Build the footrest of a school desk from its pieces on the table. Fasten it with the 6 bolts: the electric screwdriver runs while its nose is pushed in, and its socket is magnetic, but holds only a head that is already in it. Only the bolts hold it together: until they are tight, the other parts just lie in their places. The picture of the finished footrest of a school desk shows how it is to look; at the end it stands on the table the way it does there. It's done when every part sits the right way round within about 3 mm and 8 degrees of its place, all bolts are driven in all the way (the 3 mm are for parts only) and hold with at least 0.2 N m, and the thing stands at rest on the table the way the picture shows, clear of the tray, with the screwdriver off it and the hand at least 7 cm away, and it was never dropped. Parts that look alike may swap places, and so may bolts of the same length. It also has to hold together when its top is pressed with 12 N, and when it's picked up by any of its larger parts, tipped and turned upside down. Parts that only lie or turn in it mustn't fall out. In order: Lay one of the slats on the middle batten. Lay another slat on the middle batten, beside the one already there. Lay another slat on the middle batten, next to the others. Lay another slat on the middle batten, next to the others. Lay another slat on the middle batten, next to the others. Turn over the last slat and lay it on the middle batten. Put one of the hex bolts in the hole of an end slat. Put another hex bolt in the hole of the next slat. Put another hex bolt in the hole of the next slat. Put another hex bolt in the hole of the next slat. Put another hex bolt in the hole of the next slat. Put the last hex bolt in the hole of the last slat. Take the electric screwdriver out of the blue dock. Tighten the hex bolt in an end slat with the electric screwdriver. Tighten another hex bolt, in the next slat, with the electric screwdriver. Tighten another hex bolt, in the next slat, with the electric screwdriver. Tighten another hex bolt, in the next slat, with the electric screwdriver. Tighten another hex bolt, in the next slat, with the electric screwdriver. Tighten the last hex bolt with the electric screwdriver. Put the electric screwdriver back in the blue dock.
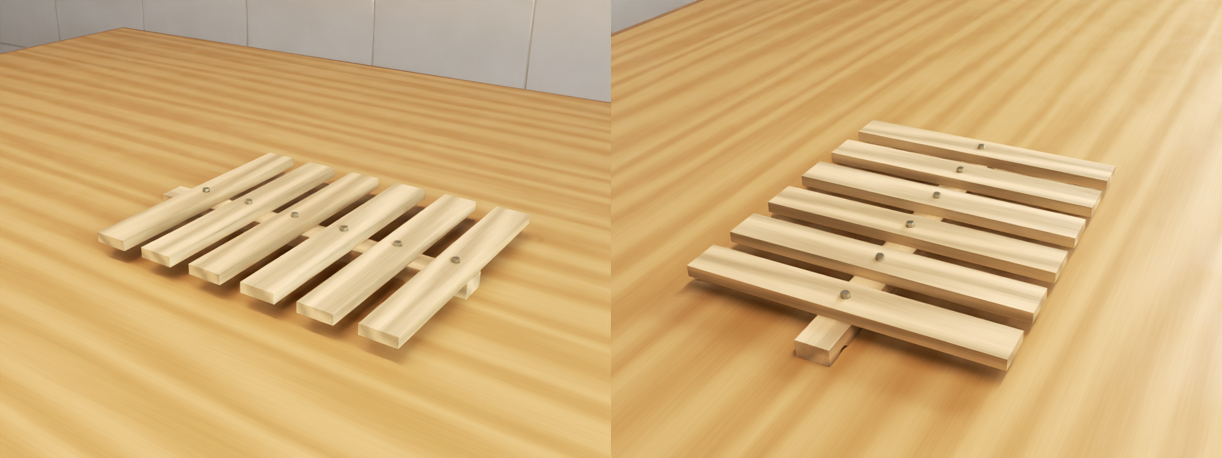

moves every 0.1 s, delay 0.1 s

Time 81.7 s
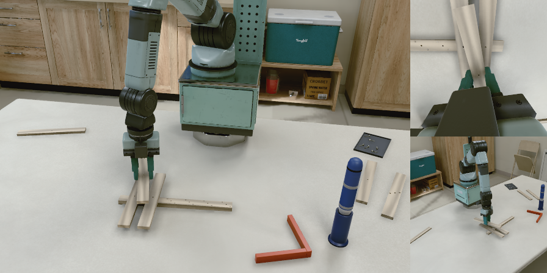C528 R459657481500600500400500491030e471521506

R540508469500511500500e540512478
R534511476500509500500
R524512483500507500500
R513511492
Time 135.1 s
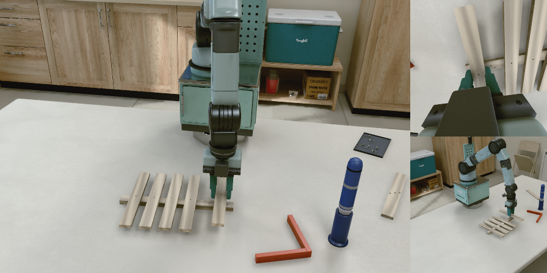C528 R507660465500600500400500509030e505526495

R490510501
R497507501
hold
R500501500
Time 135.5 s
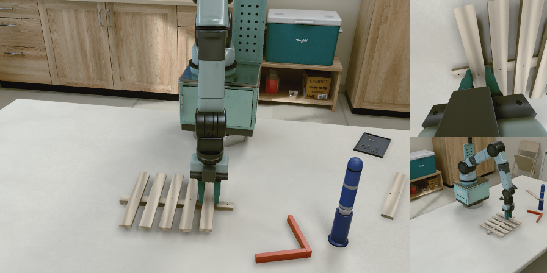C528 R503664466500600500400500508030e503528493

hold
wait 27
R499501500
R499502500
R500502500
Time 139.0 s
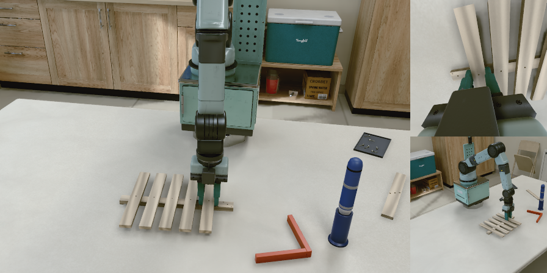C528 R503665466500600500400500508030e503529493

R501501500
R502501500
hold
R503500500
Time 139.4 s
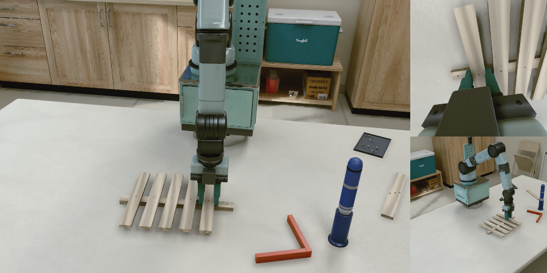C528 R503665466499600500400499508030e503529493

hold
hold
R501500500
hold
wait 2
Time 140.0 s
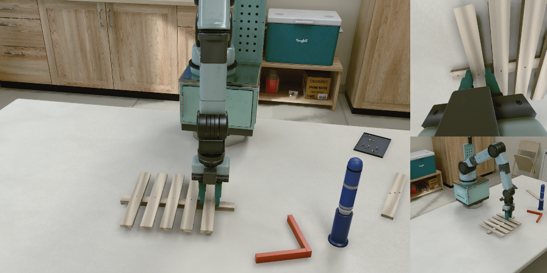C528 R503665466500600500400500508030e504529493

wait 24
R500499500
R500495500
R500492500
R500489500
R500491500500498500500
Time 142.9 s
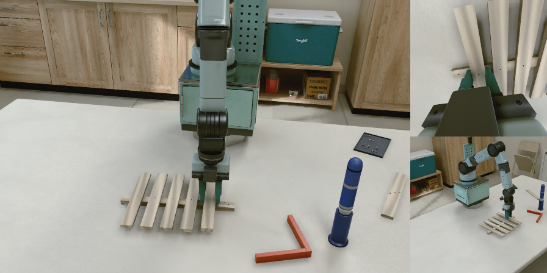C528 R504663466500600500400500508030e504527494

R500494500500493500500
R500499501500485500500
R500500500500475500500
R500500500500466500500
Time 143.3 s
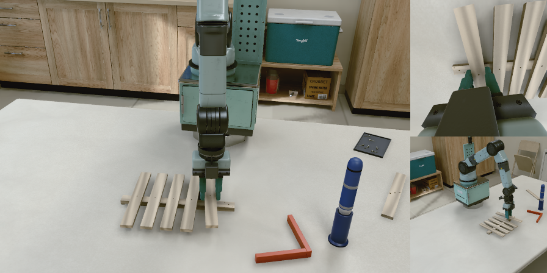C528 R504661466500600499401500488030e502526495

R500500500500459500500
R500500500500454501500
R500500500500452501500
R500500500500451500500
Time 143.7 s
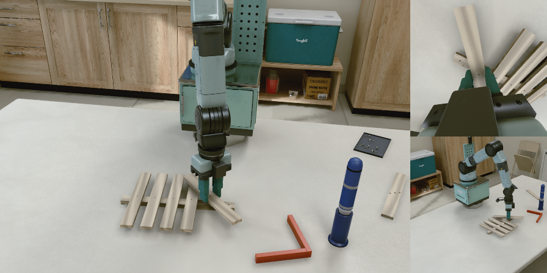C528 R504661466500600499421499438030e499526495

R500500500501451500500
R500500500500451500500
R500500499500451500500
R500500500500451500500
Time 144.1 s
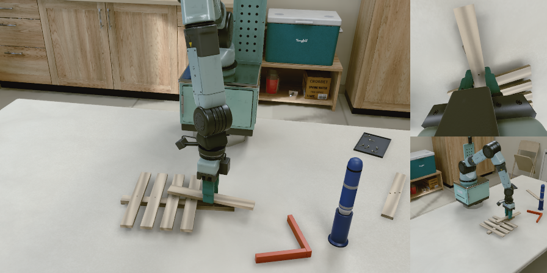C528 R504661466500600500487500401030e491527495

R500500500500450500500
R500500500500452500500
R500500500500451500500
R500500500500452500500
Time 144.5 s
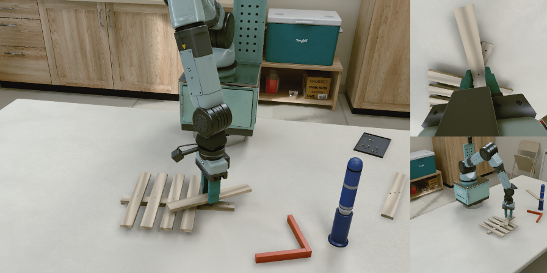C528 R504661466500600500547500412030e485529496

R500500500500452500500
R500500500500453500500
R500500500500458500500
R500500500500466500500
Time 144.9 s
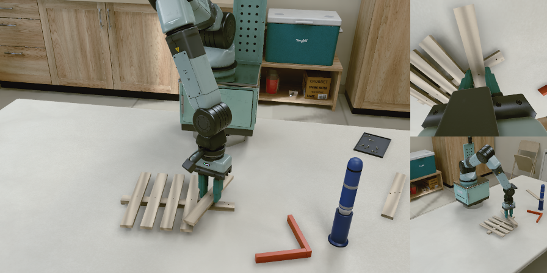C528 R504661466500600500592500460030e477532497

R500500500500475500500
R500501500500484500500
R500503500500493500500
R500505500500498500500
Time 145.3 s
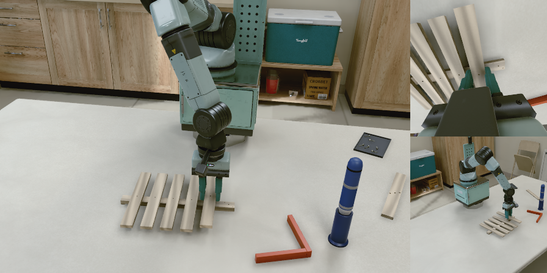C528 R504662466500600500600500491030e473534497

R500506499
R500505499
hold
hold
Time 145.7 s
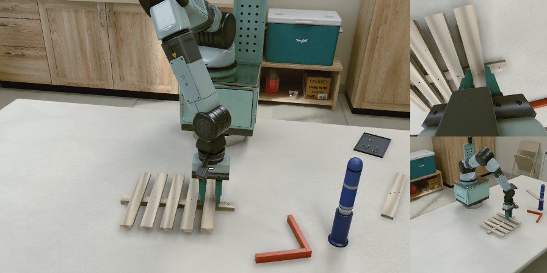C528 R504664466500600500600500492030e474535496

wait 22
R500501500
R500502500
R500503500
R500503500
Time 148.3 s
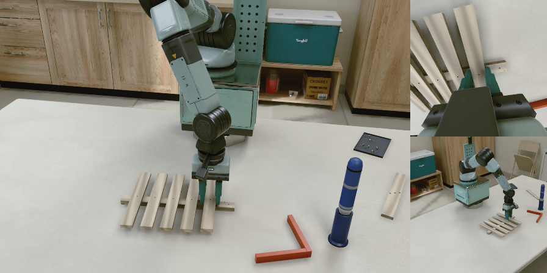C528 R504664465500600500600500492030e474536496

R500503500
R500503500
hold
hold
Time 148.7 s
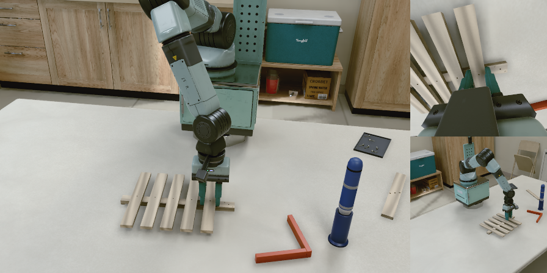C528 R504665465500600500600500492030e474537495

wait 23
R500501501500500500515
R500501501500500500507
hold
hold
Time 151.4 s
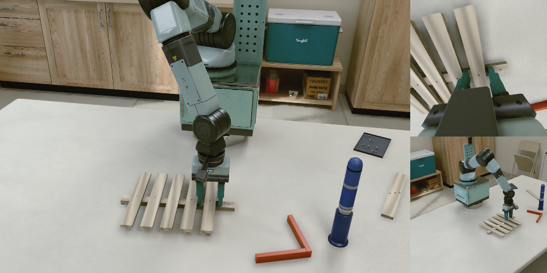C528 R504666466500600500600500492039e474537495

hold
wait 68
R500498500
R500494500
R505489500
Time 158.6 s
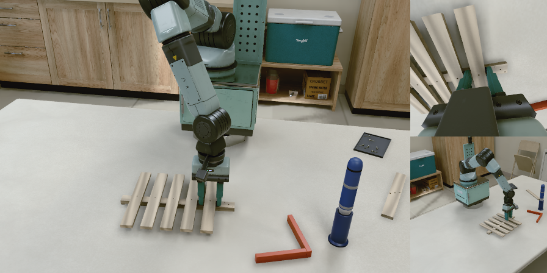C528 R504665466500600500600500492037e474536495

R512484499500501500500
R525484499499502500504
R538486499499503500500
R548490500499504500500
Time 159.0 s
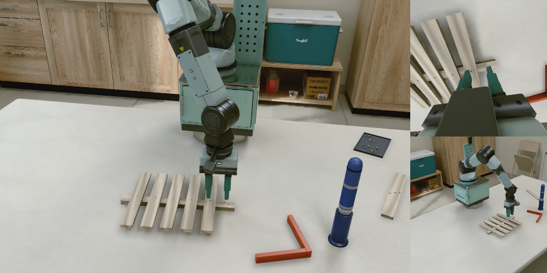C528 R511659465500600499599500490040e477532497

R553493500498505500500
R555495502498505500500
R556496503498504500500
R556496504498505500500
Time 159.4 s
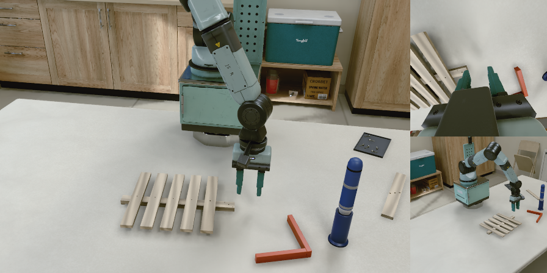C528 R532656466500600497599500483041e493530494

R556496505498505500500
R554497507499505501500
R555499508499505501500
R554500509498505500504
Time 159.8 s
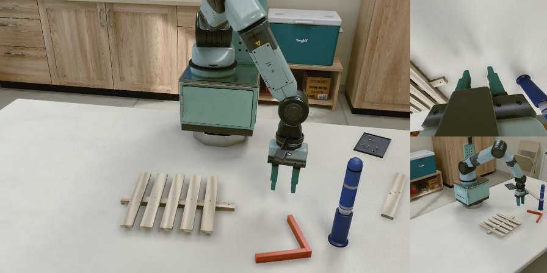C528 R555655468498600495597500476041e510530492

R555500511498505500500
R556500513498504500500
R553500514498504500500
R553501516498505500500
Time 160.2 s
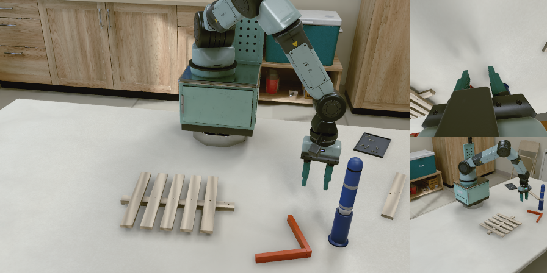C528 R577655473498600492595500470045e528533494

R550502516498505501500e537513508
R552502517498505501500
R551502517498505500503
R553502520498505500500
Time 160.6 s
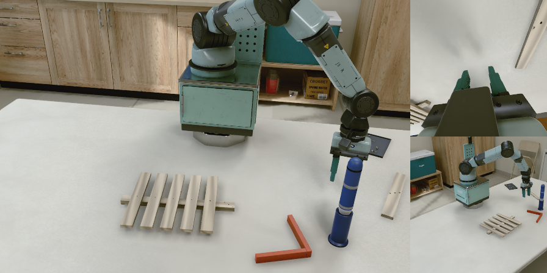C528 R598656479496599490593500463045e543538497

R549503521498505500500
R551503524498504500497
R549503524498505501500
R549504525499505501500
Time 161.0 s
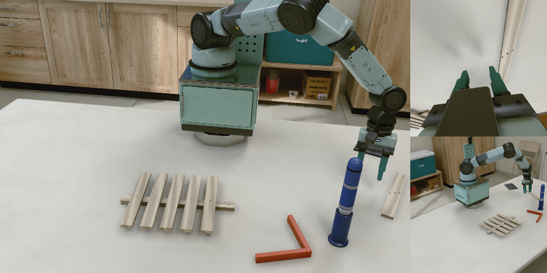C528 R621657489494599487590500456047e563546506

R549505526499505500506
R547506527498504500514
R545507527498504501500
R539508523498504501500
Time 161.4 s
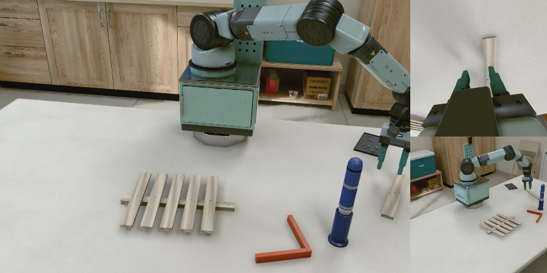C528 R638659499492599486587500451053e574554514

R531510518499503500486
R522510512
R511508505
R504505501
